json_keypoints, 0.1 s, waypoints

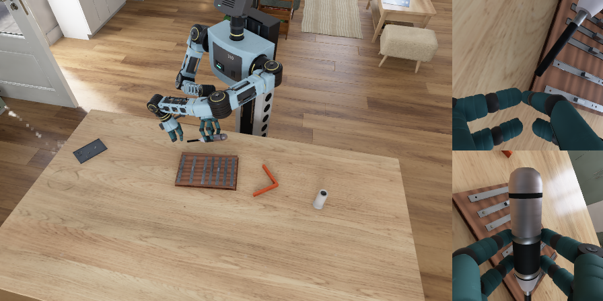R 373 156 145, 48 63 -61, 75 7 66, 26, tips 18 -22 131, 19 20 130, -19 20 130, -19 -22 131. L 457 20 93, -18 38 -91, 48 84 26, 0, tips 1 -1 132, 19 -13 105, -19 -13 106, -19 13 106. Base. Camera 955 875 1166, -44 -46 -77, -72 69 -1
{"right": {"points": [315.6, 81.1, 218.9, 356.0, 154.8, 130.4, 390.4, 157.9, 160.4], "thumb": [17.8, -22.0, 130.6], "index": [18.6, 19.9, 130.2], "middle": [-18.6, 20.0, 130.4], "ring": [-18.6, -21.9, 130.9]}, "left": {"points": [478.7, -25.6, 202.3, 462.0, 28.2, 95.9, 452.4, 11.5, 90.8], "thumb": [1.4, -0.5, 131.9], "index": [18.6, -12.8, 105.3], "middle": [-18.6, -12.6, 105.8], "ring": [-18.6, 12.7, 105.8]}, "base": [0.0, 0.0, 0.000]}

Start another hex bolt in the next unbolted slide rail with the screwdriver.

{"right": {"points": [314.7, 82.2, 219.5, 360.5, 156.5, 135.7, 384.2, 158.6, 156.3], "thumb": [18.6, -1.7, 122.2], "index": [19.6, -11.5, 113.8], "middle": [-17.6, -12.7, 113.1], "ring": [-17.6, 11.2, 114.9]}, "left": {"points": [477.9, -24.1, 202.6, 461.1, 29.7, 96.2, 451.5, 12.9, 91.1], "thumb": [0.6, -1.2, 131.5], "index": [18.6, -12.9, 105.2], "middle": [-18.6, -12.7, 105.8], "ring": [-18.6, 12.9, 105.9]}, "base": [16.8, -14.1, 0.000]}
